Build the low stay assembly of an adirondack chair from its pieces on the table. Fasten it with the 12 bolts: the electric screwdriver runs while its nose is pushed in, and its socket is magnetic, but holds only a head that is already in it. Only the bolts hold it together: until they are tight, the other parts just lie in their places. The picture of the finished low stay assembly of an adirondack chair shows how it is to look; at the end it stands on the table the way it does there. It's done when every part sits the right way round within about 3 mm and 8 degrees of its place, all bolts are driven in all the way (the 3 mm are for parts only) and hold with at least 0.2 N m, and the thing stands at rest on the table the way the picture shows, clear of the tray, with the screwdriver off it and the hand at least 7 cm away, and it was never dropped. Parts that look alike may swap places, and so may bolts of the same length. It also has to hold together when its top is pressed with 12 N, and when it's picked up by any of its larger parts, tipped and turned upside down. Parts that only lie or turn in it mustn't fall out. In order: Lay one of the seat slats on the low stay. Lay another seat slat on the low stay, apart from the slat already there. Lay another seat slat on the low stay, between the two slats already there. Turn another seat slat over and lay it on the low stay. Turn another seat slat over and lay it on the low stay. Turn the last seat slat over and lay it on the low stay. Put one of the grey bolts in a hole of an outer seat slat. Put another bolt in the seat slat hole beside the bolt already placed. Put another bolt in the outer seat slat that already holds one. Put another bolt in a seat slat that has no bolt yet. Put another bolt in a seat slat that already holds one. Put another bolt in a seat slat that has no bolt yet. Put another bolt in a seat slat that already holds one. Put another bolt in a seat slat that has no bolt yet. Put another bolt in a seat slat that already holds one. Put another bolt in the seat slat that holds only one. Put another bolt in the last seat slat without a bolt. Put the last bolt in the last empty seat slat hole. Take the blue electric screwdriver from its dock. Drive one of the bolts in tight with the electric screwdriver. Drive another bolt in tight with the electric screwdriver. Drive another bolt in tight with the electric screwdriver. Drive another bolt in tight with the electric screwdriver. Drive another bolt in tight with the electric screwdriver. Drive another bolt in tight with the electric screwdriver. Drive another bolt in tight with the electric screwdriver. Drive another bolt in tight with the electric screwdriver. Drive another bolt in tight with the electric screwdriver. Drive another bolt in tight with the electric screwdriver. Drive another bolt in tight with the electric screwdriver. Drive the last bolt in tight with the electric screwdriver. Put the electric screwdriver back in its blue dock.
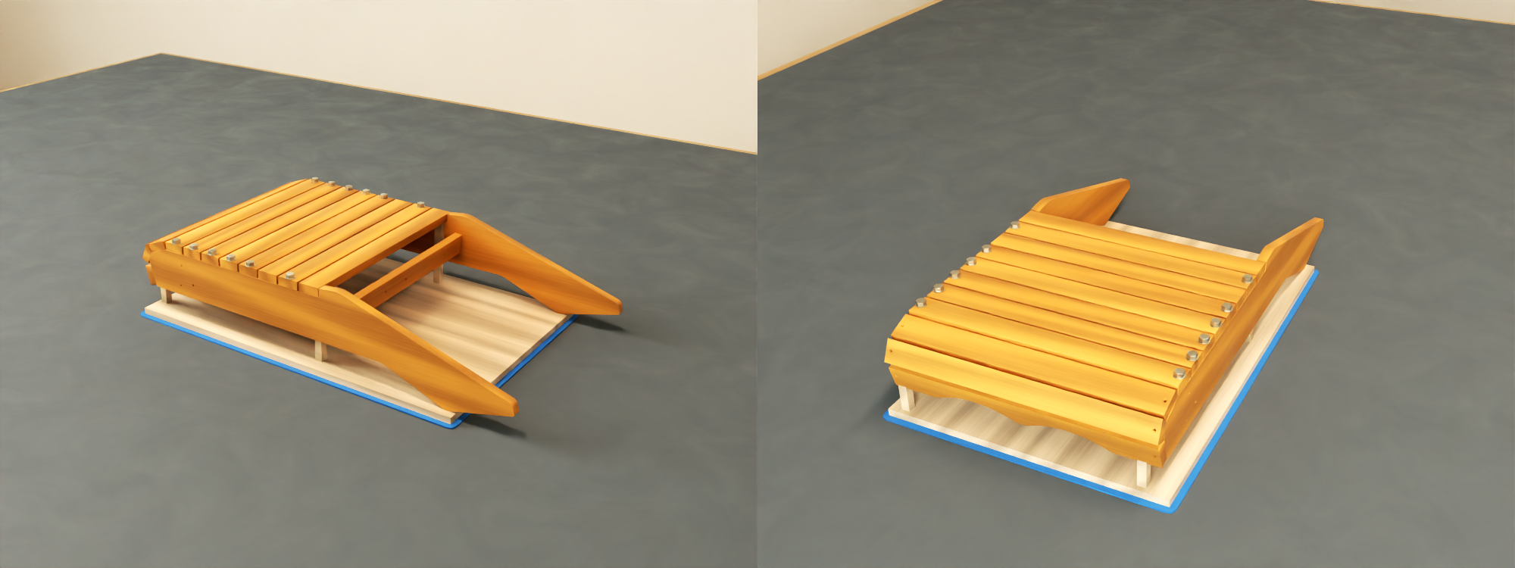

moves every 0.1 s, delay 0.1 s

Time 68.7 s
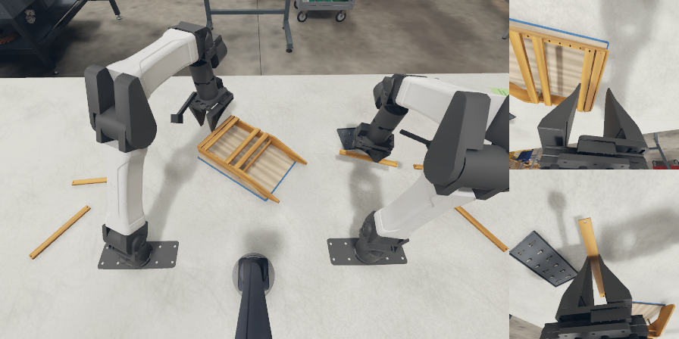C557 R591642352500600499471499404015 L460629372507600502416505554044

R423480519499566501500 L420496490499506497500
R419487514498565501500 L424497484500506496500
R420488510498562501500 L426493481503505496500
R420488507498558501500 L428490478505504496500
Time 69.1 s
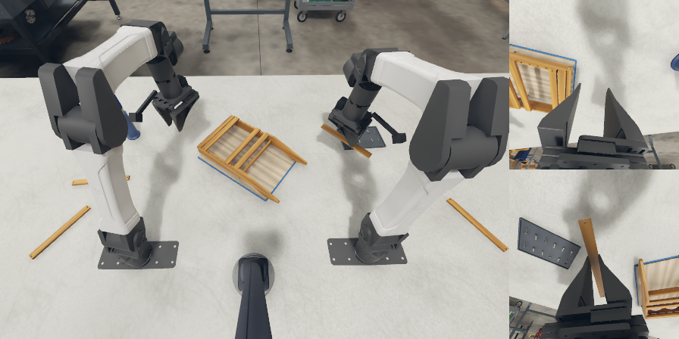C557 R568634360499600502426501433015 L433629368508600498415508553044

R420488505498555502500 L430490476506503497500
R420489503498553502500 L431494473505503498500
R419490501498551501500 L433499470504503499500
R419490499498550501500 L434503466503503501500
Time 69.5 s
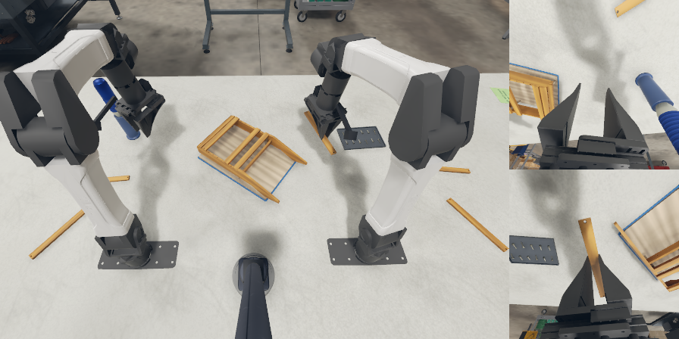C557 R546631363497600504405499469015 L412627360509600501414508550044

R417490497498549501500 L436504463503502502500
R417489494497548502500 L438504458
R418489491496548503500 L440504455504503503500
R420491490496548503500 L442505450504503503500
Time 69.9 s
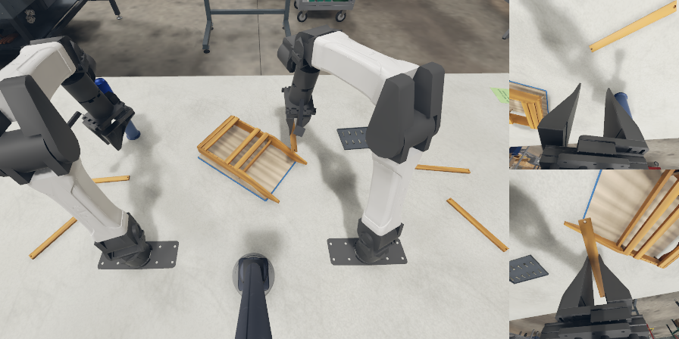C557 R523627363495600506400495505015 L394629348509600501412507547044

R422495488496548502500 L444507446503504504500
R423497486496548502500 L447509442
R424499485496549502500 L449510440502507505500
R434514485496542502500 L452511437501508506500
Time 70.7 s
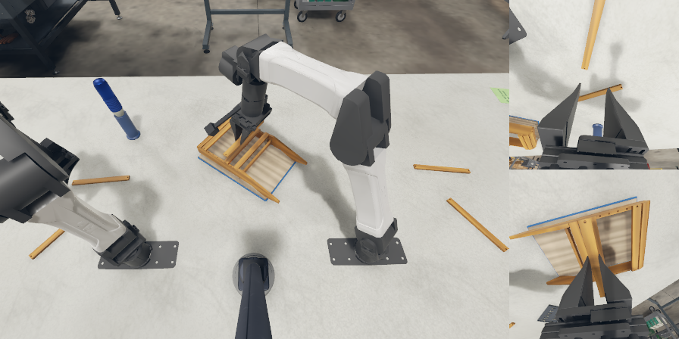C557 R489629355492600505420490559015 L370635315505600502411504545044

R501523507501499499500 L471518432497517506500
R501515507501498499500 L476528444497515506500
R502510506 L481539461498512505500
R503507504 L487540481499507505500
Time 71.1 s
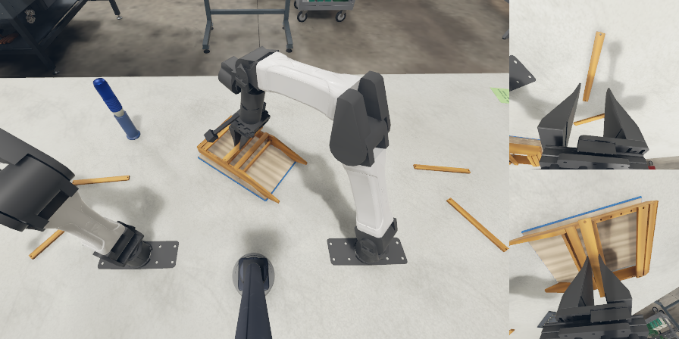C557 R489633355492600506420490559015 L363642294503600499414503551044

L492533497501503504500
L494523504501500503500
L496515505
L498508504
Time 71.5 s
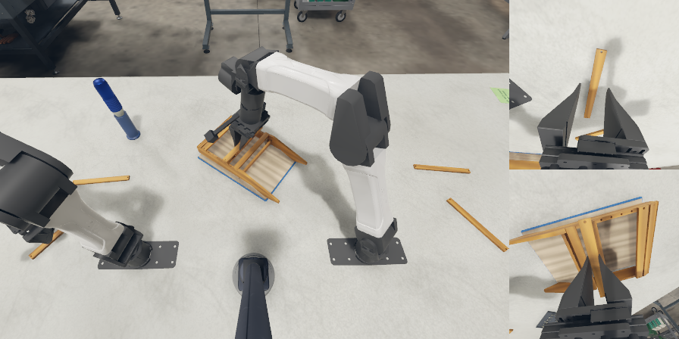C557 R489633355492600505419490558015 L362649292501600499415501553044

L500502503
L501500502
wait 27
R507511504498499496500
R514519505497497492500
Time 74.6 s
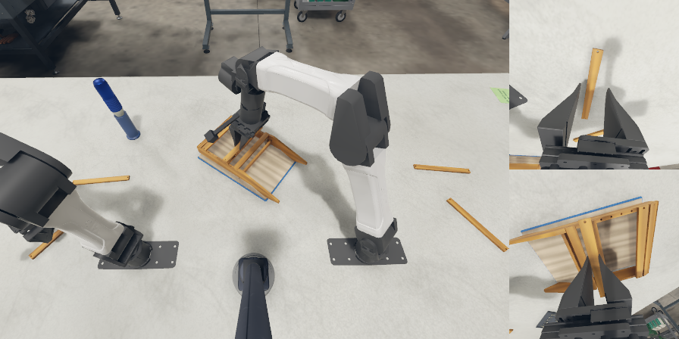C557 R489633356492600506419490558015 L362649293500600500415500553044

R517523506496497491500
R517524506495497491500
R514520505496497493500
R510514504
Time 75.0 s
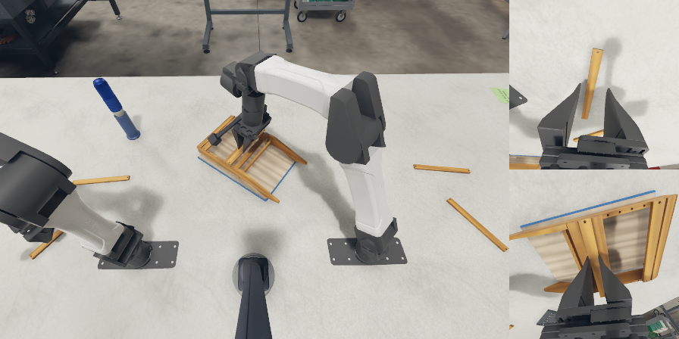C557 R492639356498600502418498557015 L362649293500600500415500553044

R504506503499498498500
R498499502501498501500
R496497502501499502500
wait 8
R494497503501499503500
R489497504501497506500
R489497503
R493498503501499504500
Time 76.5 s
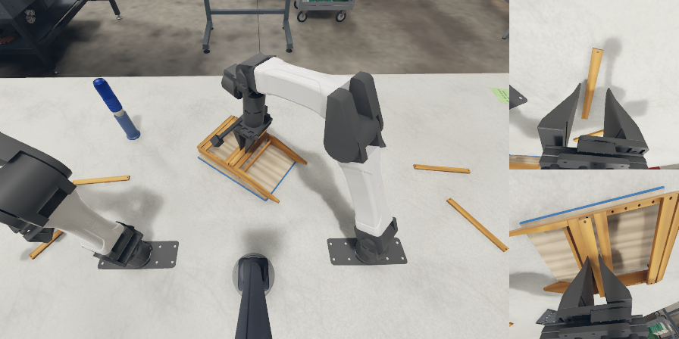C557 R493639356498600501417498556015 L362649293500600500415500553044

R497499502501500502500
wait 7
R499499501500500500500
R499505500499500499500
R500513500498500498500
R500511500
R500505501499500499500
R499502501500500500500
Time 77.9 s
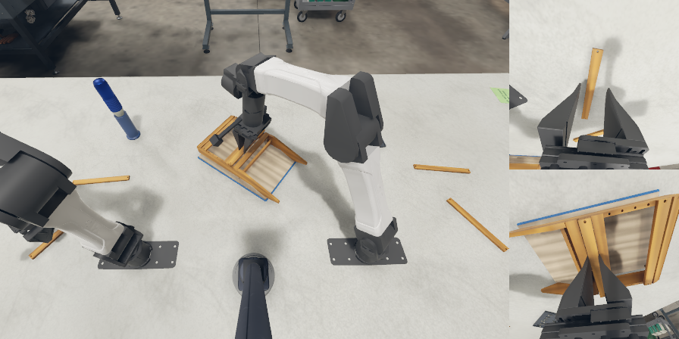C557 R492639356497600501417496556015 L362649293500600500415500553044

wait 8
R499504499499500501500
R499507496498500501500
R499505498
R500502500500500500500
R499499501
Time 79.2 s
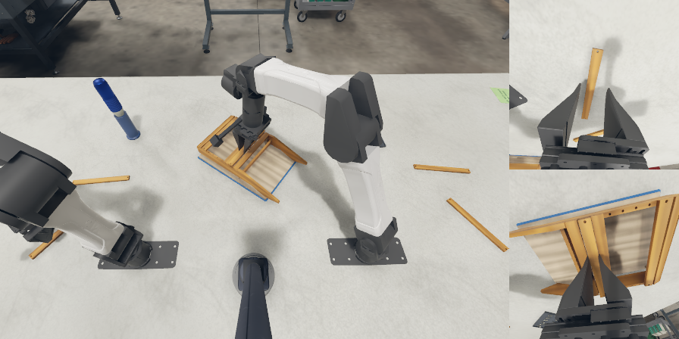C557 R492640356497600501417497556015 L362649293500600500415500553044

hold
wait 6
R500499501500500500514
R500499501500500500504
R502499499
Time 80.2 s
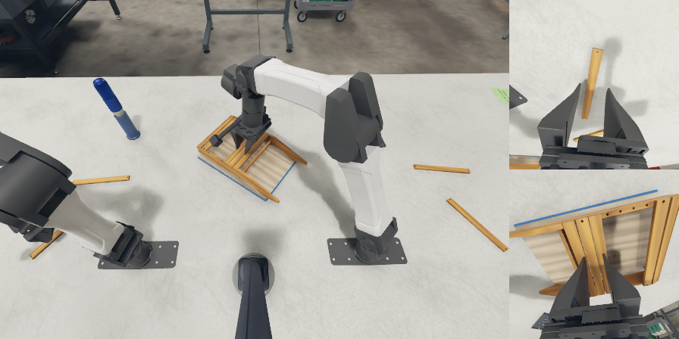C557 R491640357496600502417495556029 L362649293500600500415500553044

hold
hold
R500499500500500500500 L501500500
hold
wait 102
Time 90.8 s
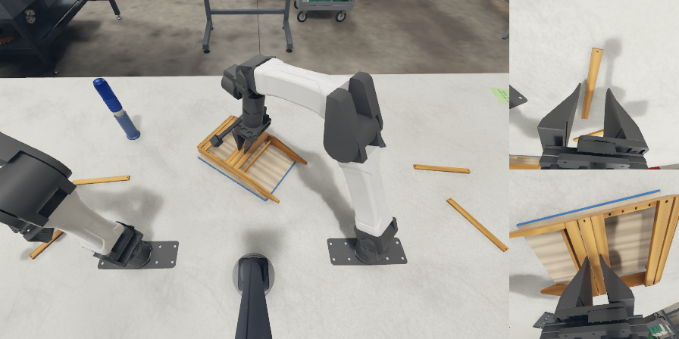C557 R491640356497600501417497556019 L362649293500600500415500553044

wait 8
L502504500498498500489
L504513499495496500500
L505520499493495501500
L505523499494496500500
L505522497495497499500
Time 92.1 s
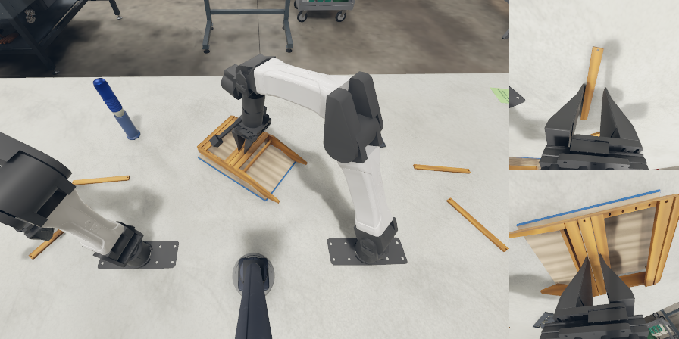C557 R491640356497600501417497556019 L363652294500600497415502552033

L502515497498498500500
L498509499500499501500
L498504499
L498501499500500500500
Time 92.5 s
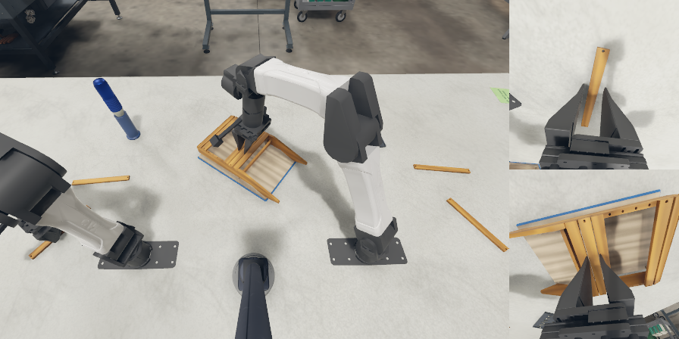C557 R491640356497600501417497556019 L363655293500600496414502551033

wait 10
L500501498
L502502493497501498500
L503502490496501496500
L501500493498500498500
L500499498499500499500
L499498500500500500500
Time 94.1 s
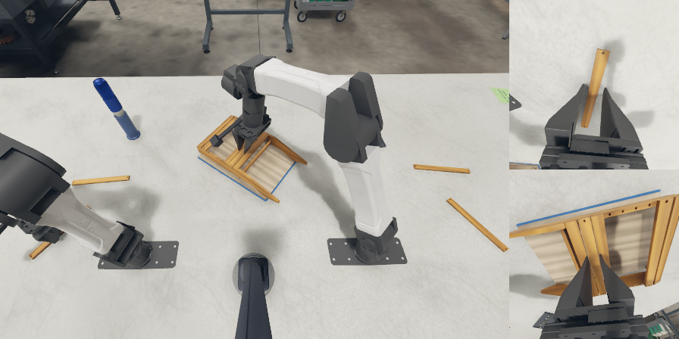C557 R491640356497600501417497556019 L363655292501600495414503550033

hold
L498498501
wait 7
L498498501500500500477
hold
hold
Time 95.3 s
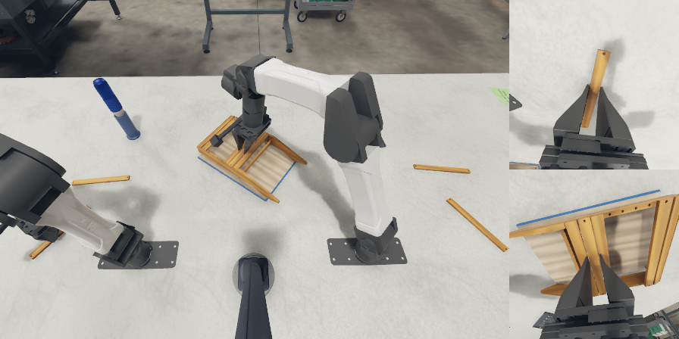C557 R491640356497600501417497556019 L363655293501600496414503551015

hold
hold
L499498500500500500493
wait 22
R501499501 L499497501
R505488501499500500500 L500482501
R510473503497500500525 L501463502
R523457512500496501500 L501448510500498500500
R537446524504492503500 L501440522501497502500
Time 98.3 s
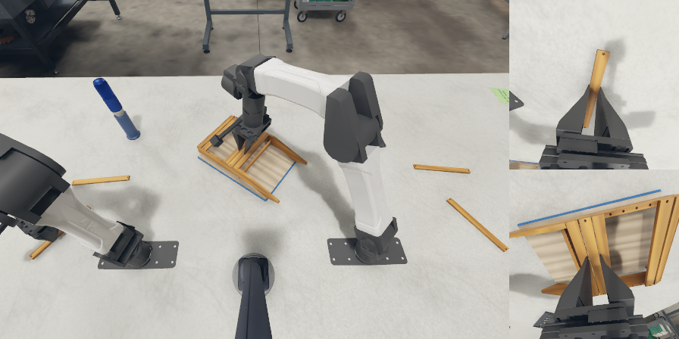C557 R492637357497600501417497556035 L363652293502600495414504551015

R555461530504487502500 L505448542502495503500
R571483530502484499500 L512463560502493501500
R578495526501482498500 L521475570502492499500
R577499523501481498500 L525480574502491499500
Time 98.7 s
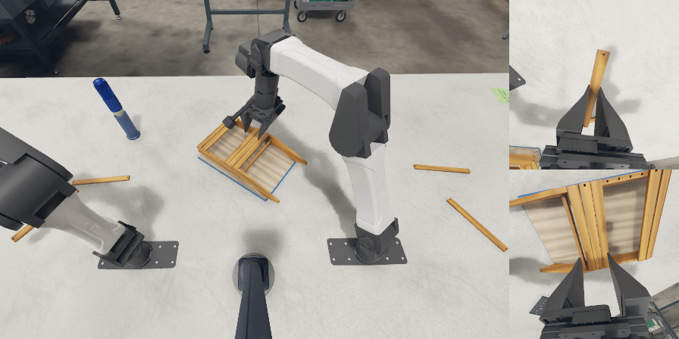C557 R505629367495600504414494551044 L362638305496600498415498552015

R577501520501480498500 L531484572502490498500
R576498520503480498500 L537484569502490498500
R576495519504481500500 L544483565502490498500
R576493517505481501500 L548483562502490497500
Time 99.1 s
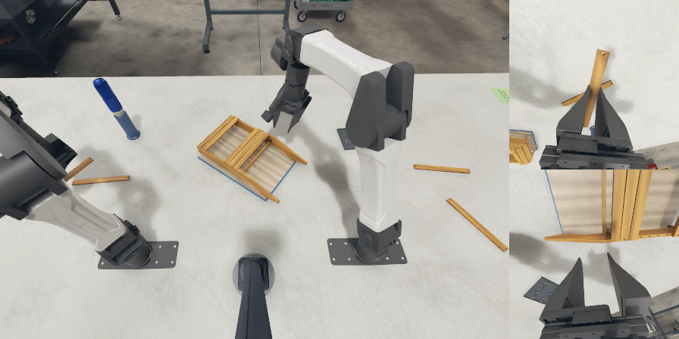C557 R526632373498600500409498541044 L369633327496600501414496551015

R578492514505482500500 L553484557
R580494512505481499500 L557485553500491496500
R581495508504481499500 L563487547
R581497503503481500500 L568489542499492496500
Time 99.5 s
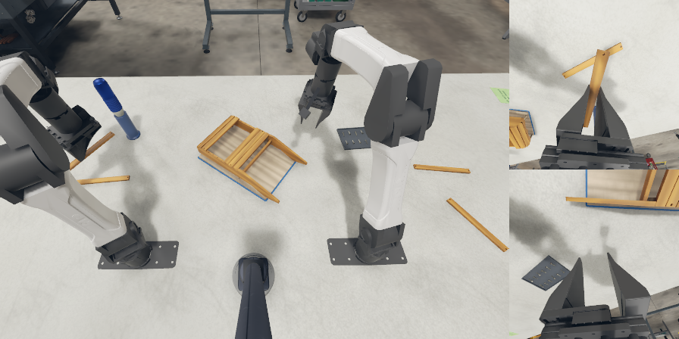C557 R546632377499600501405498532044 L380629343496600503413495550015

R583498499503481500500 L571491536498493496500
R585498496503481499500 L573493532
R583497492503481499500 L574495528
R579496488504481500500 L575497525497493499500
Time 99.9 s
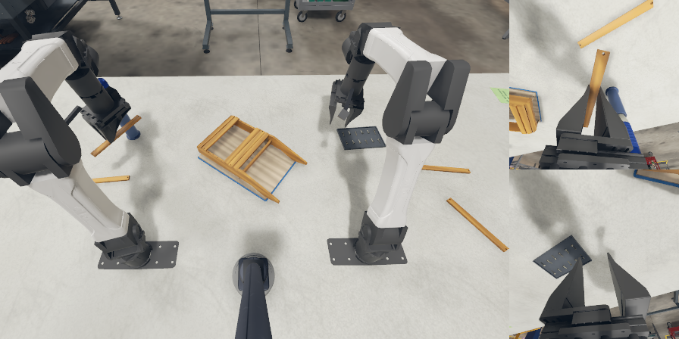C557 R572633377500600500402499520044 L401626357498600504413496549015

R577495484503480499500 L575498523498494500500
R576495480503480499500 L574499522499495502500
R573495477503480499500 L573500519
R571496473503480500500 L572500516500496503500
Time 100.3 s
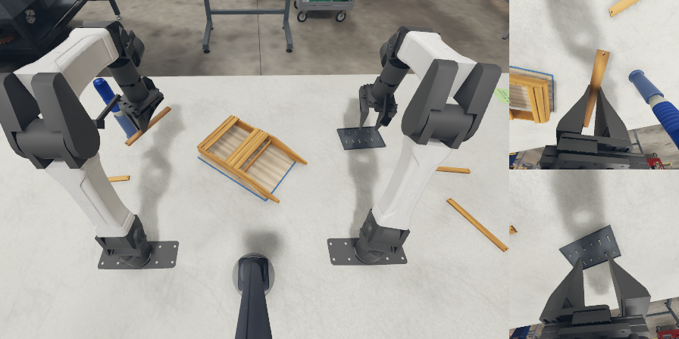C557 R594634373500600500400500509044 L423625365499600504413497550015

R568496469503480499500 L573501512501496503500
R566496466502480499500 L575502508502497503500
R564497464503480499500 L576503505503497503500
R562497461503480500500 L576503503504497503500
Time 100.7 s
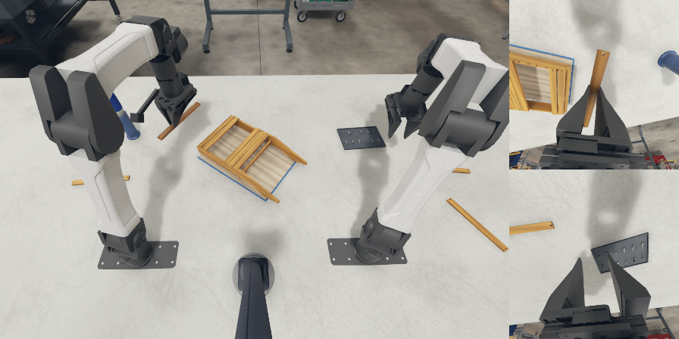C557 R611635365500600500400500499044 L441625369499600506414496551015

R562499457503480499500 L575507504504497502500
R561500452502480499500 L572512505505497502500
R559500450502480499500 L557528503502497503500
R555499450503479499500 L537545499499498504500
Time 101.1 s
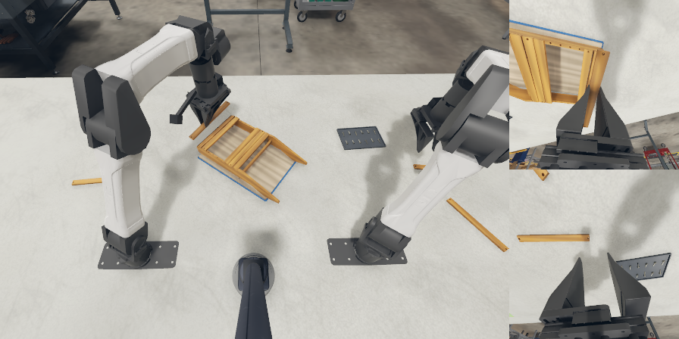C557 R629636352500600499401500487044 L464625370499599511416494554015

R553500448503479499500 L518550498496498505500
R551500444502478498500 L504547499496498504500
R548501441502478498500 L497537500496498504500
R545502440503478499500 L496524502498499503500
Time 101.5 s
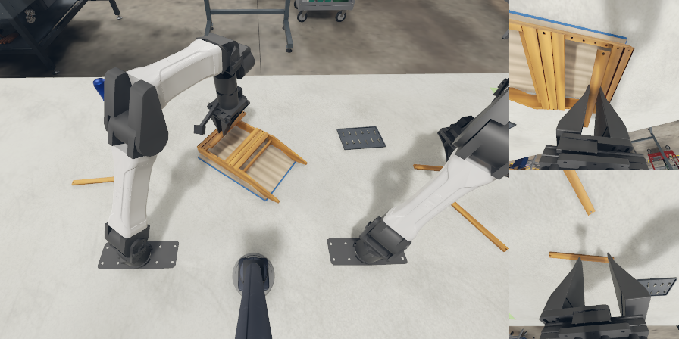C557 R646637334500600499404499474044 L473636368496600507416493554015

R540502436502477499500 L497510504500500501500
R536502432501477499500 L497499505501500500500
R528503433502476498500 L496496505
R521505437503476498500 L496496504501500500500
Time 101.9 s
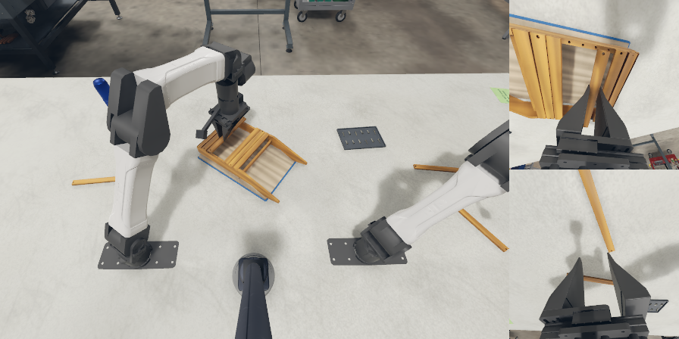C557 R656639317499600498407498463044 L473639368496600507416493554015

R516519451503480499500
R512535468503486499500
R508540485502492500500
R505536497502497499500
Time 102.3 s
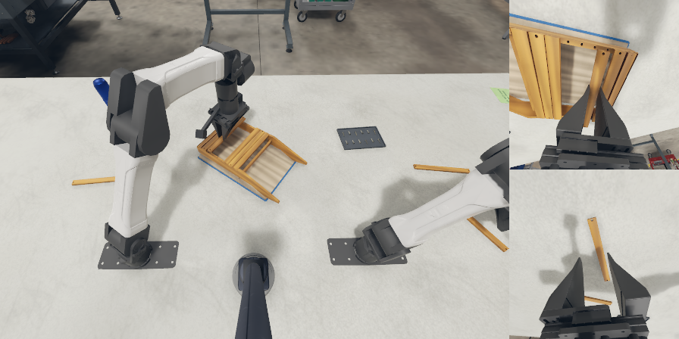C557 R660643299497600498413497451044 L473638368496600507416493554015

R504528503502499500500
R502519505
R502509505502500500500
R501500504502500499500
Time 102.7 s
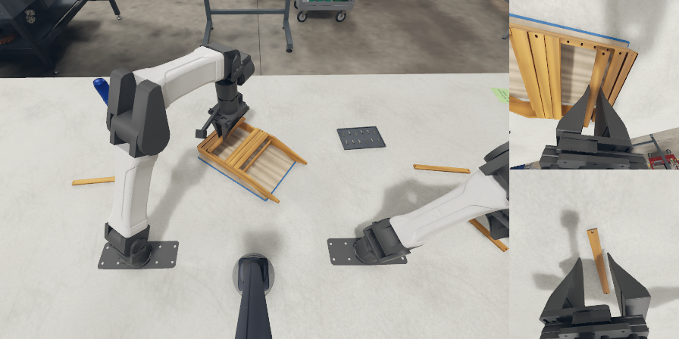C557 R661651298498600499414498449044 L473638368496600507416493554015

R500498504
R500498503
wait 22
L498497503501500501500
L496500505501499503500
L493503507501497506500
L492504508502497507500
L493504509502497507500
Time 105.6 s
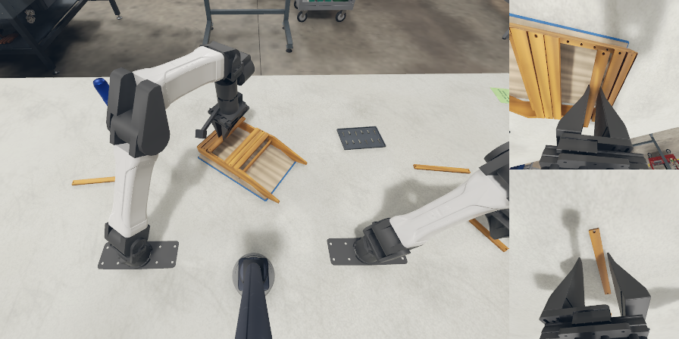C557 R661651298499600500414499449044 L473638369495600507416492554015

L495504506501498505500
L498501503501499502500
L500499501
hold
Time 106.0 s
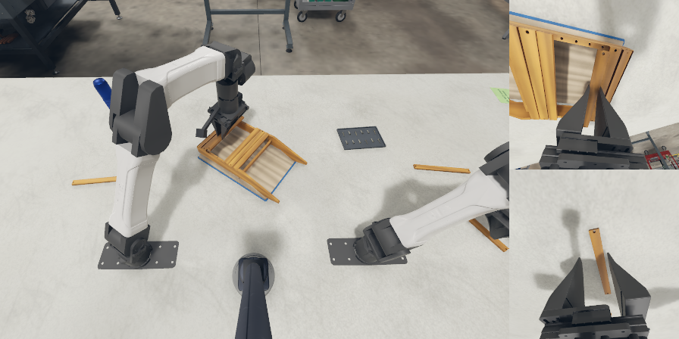C557 R661651298499600500414499449044 L472638370492599509416489553015

L500499501
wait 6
L498502501500498502500
L498504501499497504500
hold
L499503501
L499501501500499501500
L500500501
L500499501501500499500
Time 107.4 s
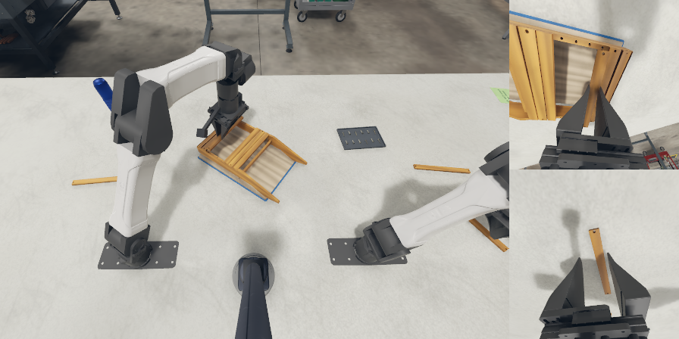C557 R661651298499600500414499449044 L472639370491599508416488552015

hold
hold
hold
hold
hold
hold
hold
L500501500500500500500
L500508500498500501500
L499513500497500502500
L500508501498500501500
L500503502500500501500
L500501502500500500500
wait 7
L501502502
L504509503498501499500
L506516503497502498500
L504510502498502499500
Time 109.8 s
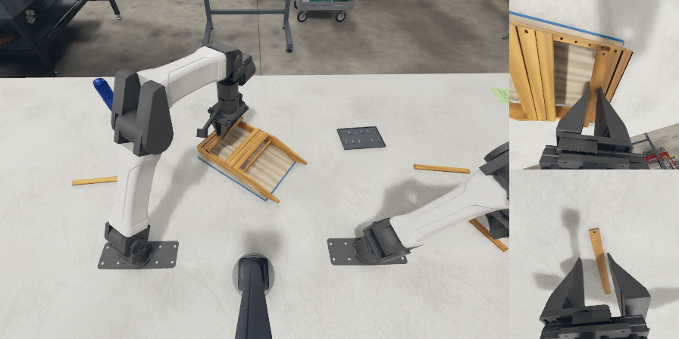C557 R661651298499600500414499449044 L472639370491599508416488552015

L502503502499501500500
L500499502500500500500
L500498502
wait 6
L500496502501501500500
L500492502501502500500
hold
L500495501500501500500
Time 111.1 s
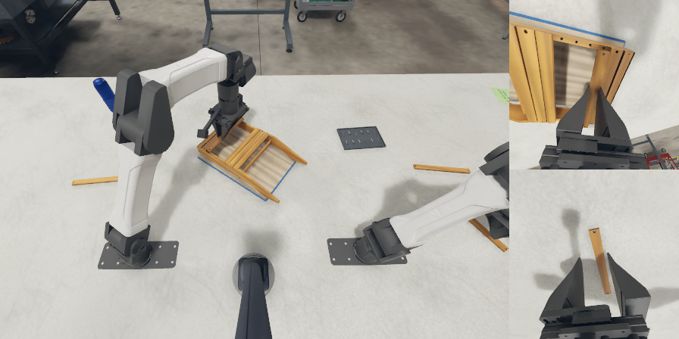C557 R661651298499600500414499449044 L472640370491599507416489553015

L500498501
hold
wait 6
L500499501500500500514
L500499501500500500505
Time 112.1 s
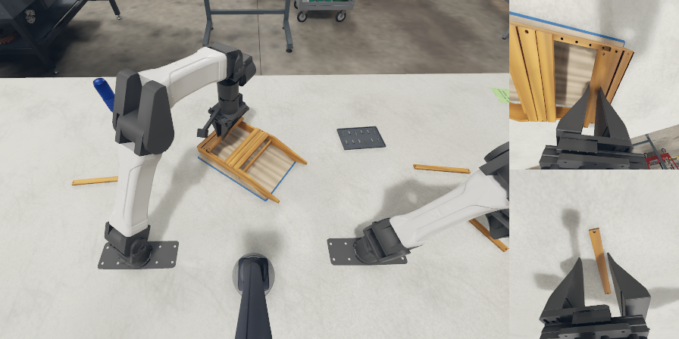C557 R661651298499600500414499449044 L472639370491599507416489553015

hold
hold
hold
hold
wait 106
